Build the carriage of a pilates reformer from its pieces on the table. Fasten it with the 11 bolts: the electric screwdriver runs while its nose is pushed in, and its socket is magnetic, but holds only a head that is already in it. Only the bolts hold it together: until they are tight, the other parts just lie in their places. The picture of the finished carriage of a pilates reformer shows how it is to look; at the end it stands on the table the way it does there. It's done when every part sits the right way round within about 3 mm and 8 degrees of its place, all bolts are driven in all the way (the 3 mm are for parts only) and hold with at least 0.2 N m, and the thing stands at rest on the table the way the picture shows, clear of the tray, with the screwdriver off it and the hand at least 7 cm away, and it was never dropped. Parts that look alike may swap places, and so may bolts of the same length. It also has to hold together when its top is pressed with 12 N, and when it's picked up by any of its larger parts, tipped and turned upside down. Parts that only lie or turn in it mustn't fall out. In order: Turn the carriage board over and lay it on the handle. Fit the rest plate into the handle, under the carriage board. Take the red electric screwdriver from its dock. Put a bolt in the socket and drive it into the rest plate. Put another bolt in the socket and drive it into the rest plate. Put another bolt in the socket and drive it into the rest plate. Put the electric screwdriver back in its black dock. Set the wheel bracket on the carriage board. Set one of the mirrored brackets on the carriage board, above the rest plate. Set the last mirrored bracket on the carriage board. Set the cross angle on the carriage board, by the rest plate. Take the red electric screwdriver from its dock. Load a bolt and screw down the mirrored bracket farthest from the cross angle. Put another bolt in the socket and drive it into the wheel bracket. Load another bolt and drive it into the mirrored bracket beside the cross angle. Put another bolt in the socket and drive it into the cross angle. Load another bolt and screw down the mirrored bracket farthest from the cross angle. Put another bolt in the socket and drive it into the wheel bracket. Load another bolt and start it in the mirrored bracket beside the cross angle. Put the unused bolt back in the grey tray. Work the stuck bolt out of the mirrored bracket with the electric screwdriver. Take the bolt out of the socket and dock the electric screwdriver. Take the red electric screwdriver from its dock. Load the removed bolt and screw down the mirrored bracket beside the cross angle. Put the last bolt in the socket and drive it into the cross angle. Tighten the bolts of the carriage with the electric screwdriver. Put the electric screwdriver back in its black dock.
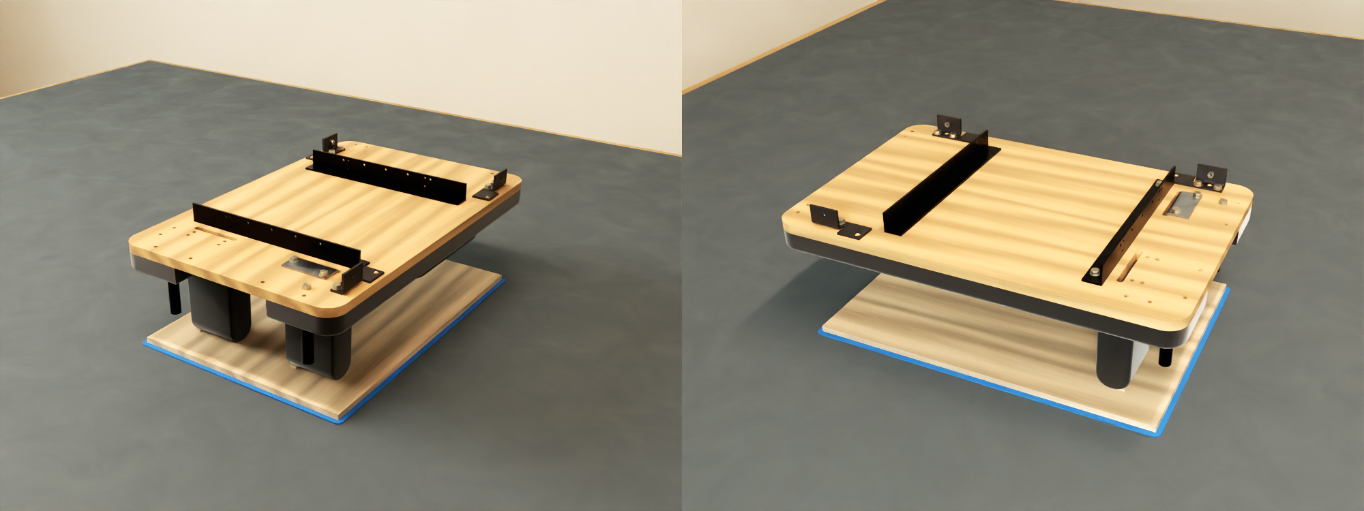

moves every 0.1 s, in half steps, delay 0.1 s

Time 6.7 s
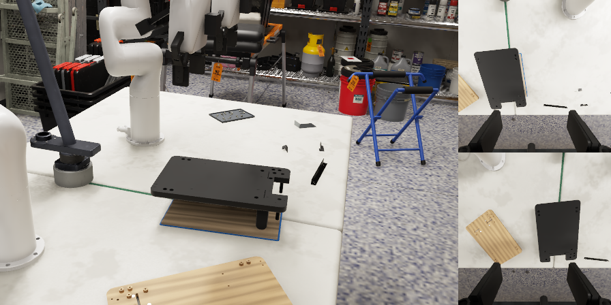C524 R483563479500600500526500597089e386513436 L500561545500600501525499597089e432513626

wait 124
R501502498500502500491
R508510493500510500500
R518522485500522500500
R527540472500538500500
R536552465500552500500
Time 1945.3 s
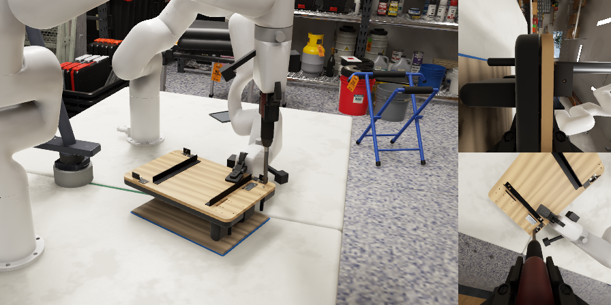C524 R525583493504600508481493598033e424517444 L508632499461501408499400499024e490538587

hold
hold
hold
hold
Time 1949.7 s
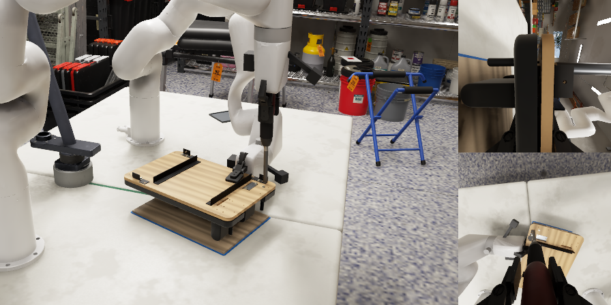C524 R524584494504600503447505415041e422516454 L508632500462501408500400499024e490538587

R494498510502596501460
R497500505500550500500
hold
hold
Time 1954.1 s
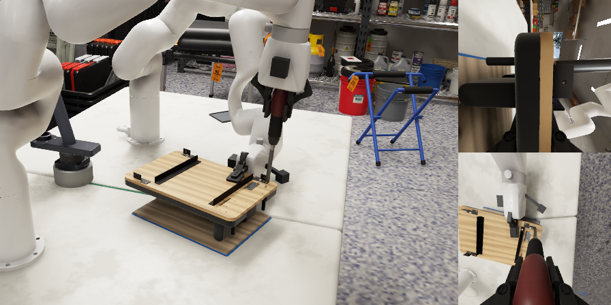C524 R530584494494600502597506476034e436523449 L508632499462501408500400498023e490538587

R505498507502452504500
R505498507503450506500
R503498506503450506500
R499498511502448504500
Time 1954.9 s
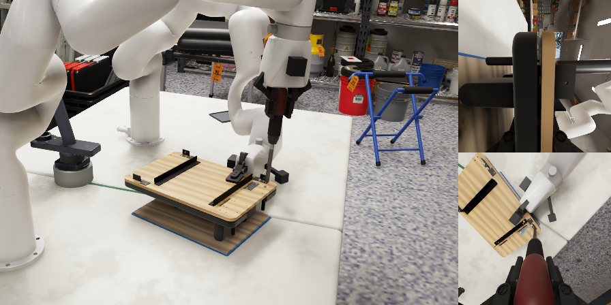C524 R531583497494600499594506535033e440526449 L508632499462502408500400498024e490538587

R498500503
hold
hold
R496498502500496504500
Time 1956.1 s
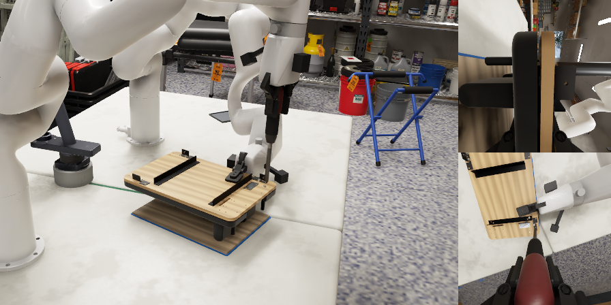C524 R530583500497600494553507585033e441527448 L508632500462502408500400498024e490538587

R494498503500452504500
R492502502498452503500
R492502502496450502500
R493500501498450503500
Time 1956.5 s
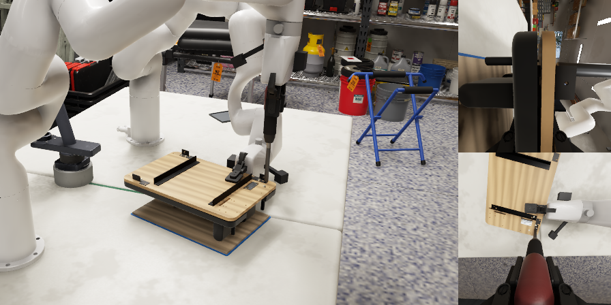C524 R528583501499600493518507598033e440526447 L508632500462501408500400499024e490538587

R493500501498452503500
R491500500497452501500
R491502500496450502500
R494502494498456503500
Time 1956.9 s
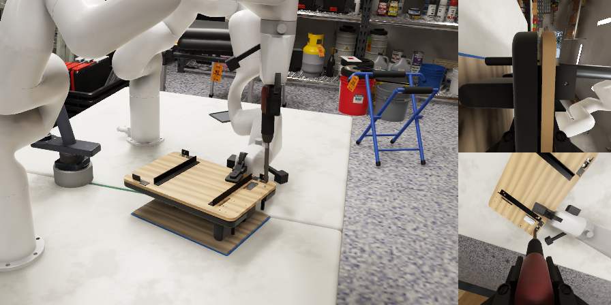C524 R527583502502600493487508599033e438525445 L508632500461501408500400499024e490538587

R496502495498474503500
hold
hold
hold
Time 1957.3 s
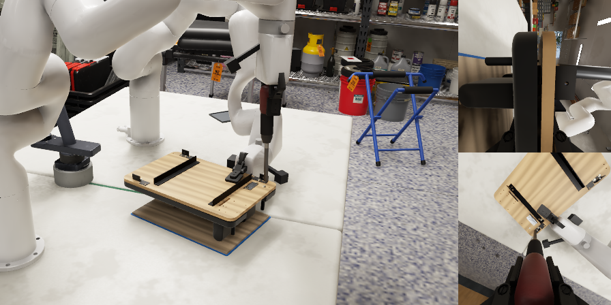C524 R526583501501600493475507597033e438525444 L508632500461501408500400499024e490538587

hold
hold
R499502497497500501500
R499504497
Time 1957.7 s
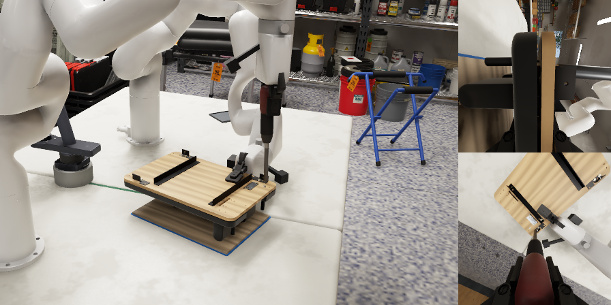C524 R526583501502600493475507597033e438525444 L508632500461501408499400499024e490538587

R499502497
hold
hold
hold
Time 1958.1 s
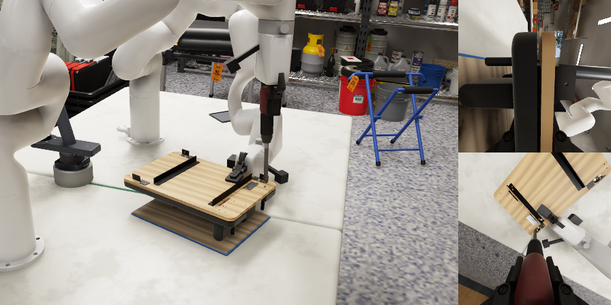C524 R526583501502600494475507597033e438525444 L508632500461502408499400498025e490538587

R498502499
R498504499
R498502499
hold
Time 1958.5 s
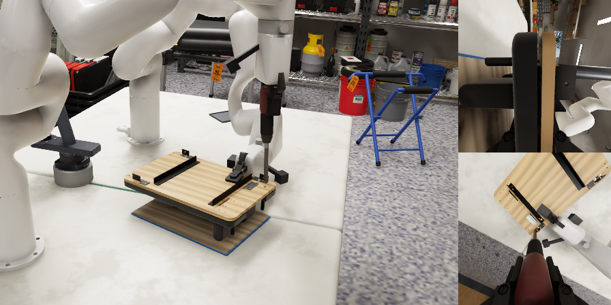C524 R526583501501600494475506597033e438525444 L508632500461501408500400499024e490538587

hold
R500502500
hold
hold
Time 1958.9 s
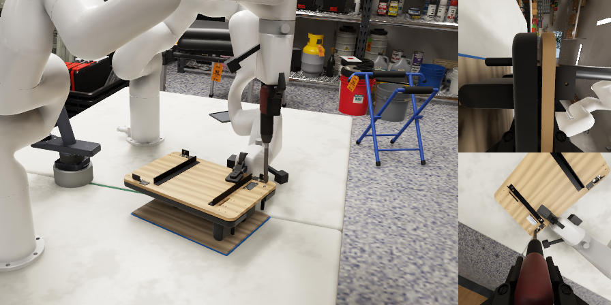C524 R526583501501600493475507597033e438525444 L508632500462501408499400499024e490538587

R499504497
R498502499
R498504499
R502502497
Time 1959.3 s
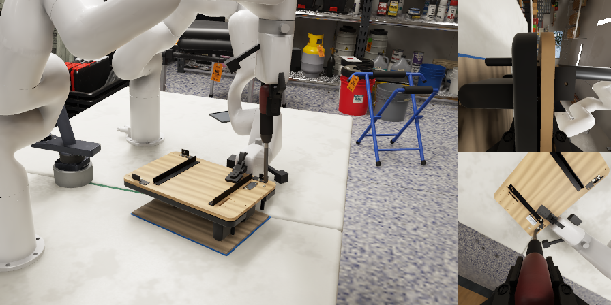C524 R526583501501600493475507597033e438525444 L508632500462502408499400498025e490538587

R501500498
hold
hold
R499504497
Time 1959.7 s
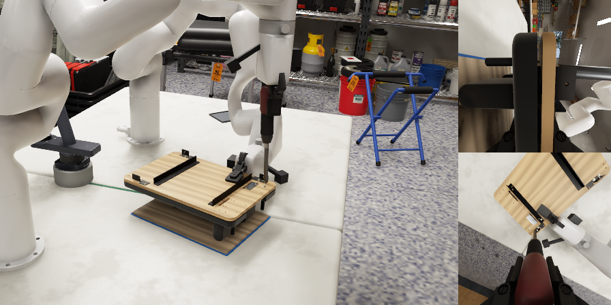C524 R526583501502600494475507597033e438525444 L508632500461502408499400499024e490538587

R499504497
hold
hold
hold
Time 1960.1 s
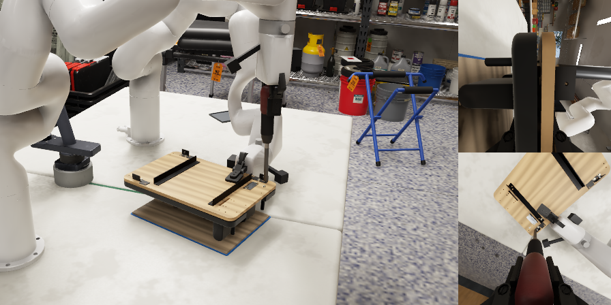C524 R526583501501600494475506597033e438525444 L508632500462501408500400499024e490538587

hold
hold
hold
hold
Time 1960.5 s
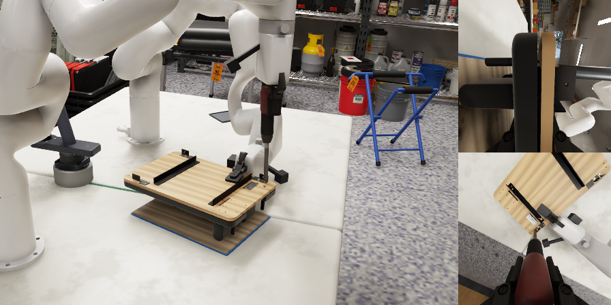C524 R527583501502600494475506597034e438525444 L508632500461502408499400499025e490538587

hold
hold
hold
hold
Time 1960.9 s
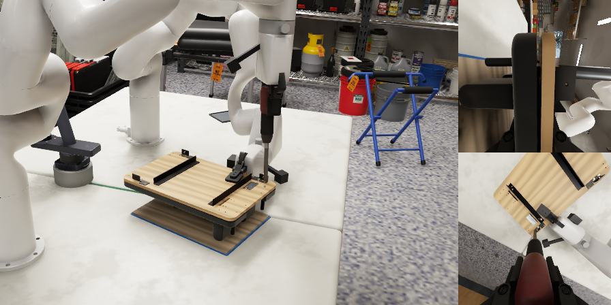C524 R527583501501600494475506597033e438525444 L508632500462502408499400499024e490538587

hold
hold
hold
hold
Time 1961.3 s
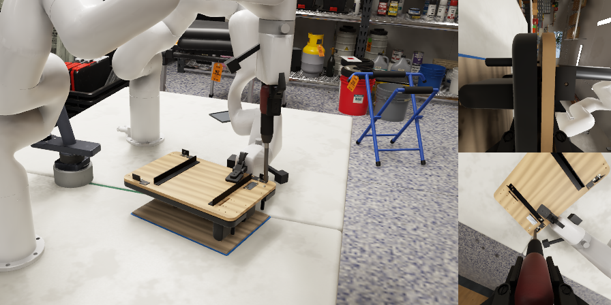C524 R527583501501600494475506597033e438525444 L508632500462501408500400499024e490538587

hold
hold
R499504497
R499502497
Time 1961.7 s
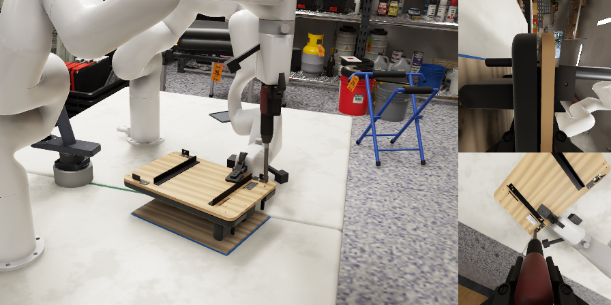C524 R526583501502600493475507597033e438525444 L508632500462502408499400499024e490538587

hold
hold
hold
hold
